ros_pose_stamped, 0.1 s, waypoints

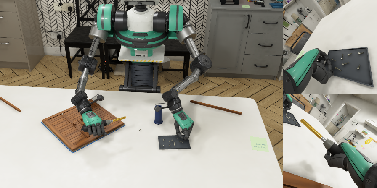R 720 -130 54, 34 24 -91, 68 60 42, 0, tips 36 65 102, 20 37 70, 6 35 70, -9 30 67, -21 28 66. L 633 254 6, 4 4 -100, -73 -68 -5, 0, tips 19 -41 105, 20 -51 108, 7 -45 63, -10 -42 57, -22 -42 52. Base. Camera 1854 163 1027, -84 -8 -53, -9 100 0
right_pose: {position: {x: 0.7205, y: -0.1304, z: 0.0541}, orientation: {x: 0.407, y: 0.888, z: 0.186, w: 0.106}}
right_gripper: {position: 0.0000}
right_thumb: {thumb_x: 0.0360, thumb_y: 0.0654, thumb_z: 0.1017}
right_index: {index_x: 0.0199, index_y: 0.0369, index_z: 0.0696}
right_middle: {middle_x: 0.0058, middle_y: 0.0346, middle_z: 0.0703}
right_ring: {ring_x: -0.0089, ring_y: 0.0296, ring_z: 0.0674}
right_little: {little_x: -0.0208, little_y: 0.0282, little_z: 0.0663}
left_pose: {position: {x: 0.6327, y: 0.2537, z: 0.0056}, orientation: {x: -0.917, y: 0.398, z: -0.009, w: 0.024}}
left_gripper: {position: 0.0000}
left_thumb: {thumb_x: 0.0186, thumb_y: -0.0406, thumb_z: 0.1052}
left_index: {index_x: 0.0197, index_y: -0.0507, index_z: 0.1076}
left_middle: {middle_x: 0.0069, middle_y: -0.0450, middle_z: 0.0633}
left_ring: {ring_x: -0.0098, ring_y: -0.0422, ring_z: 0.0567}
left_little: {little_x: -0.0216, little_y: -0.0416, little_z: 0.0517}
base: {forward: 0.0000, left: 0.0000, turn_left: 0.000}

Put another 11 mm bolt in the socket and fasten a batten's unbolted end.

right_pose: {position: {x: 0.7202, y: -0.1305, z: 0.0552}, orientation: {x: 0.407, y: 0.888, z: 0.185, w: 0.106}}
right_thumb: {thumb_x: 0.0344, thumb_y: 0.0704, thumb_z: 0.0988}
right_index: {index_x: 0.0208, index_y: 0.0429, index_z: 0.0557}
right_middle: {middle_x: 0.0063, middle_y: 0.0426, middle_z: 0.0564}
right_ring: {ring_x: -0.0099, ring_y: 0.0404, ring_z: 0.0509}
right_little: {little_x: -0.0223, little_y: 0.0411, little_z: 0.0464}
left_pose: {position: {x: 0.6332, y: 0.2536, z: -0.0007}, orientation: {x: -0.917, y: 0.398, z: -0.009, w: 0.024}}
left_thumb: {thumb_x: 0.0201, thumb_y: -0.0443, thumb_z: 0.1030}
left_index: {index_x: 0.0198, index_y: -0.0482, index_z: 0.1059}
left_middle: {middle_x: 0.0069, middle_y: -0.0450, middle_z: 0.0632}
left_ring: {ring_x: -0.0098, ring_y: -0.0424, ring_z: 0.0564}
left_little: {little_x: -0.0211, little_y: -0.0409, little_z: 0.0520}
base: {forward: -0.0002, left: 0.0000, turn_left: 0.001}
